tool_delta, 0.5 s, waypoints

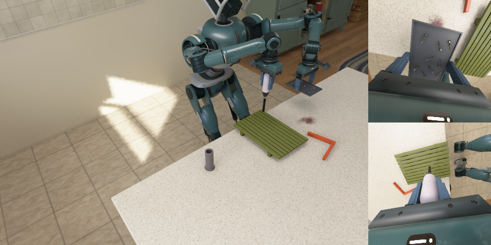R 312 709 1081, 0 100 0, -56 0 83, 33. L 550 827 1236, -1 100 0, -83 -1 -56, 96. Base. Camera 1010, -5 64 77, 100 9 0

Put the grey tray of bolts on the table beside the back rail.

R500501499500500500467 L501515611500500500490
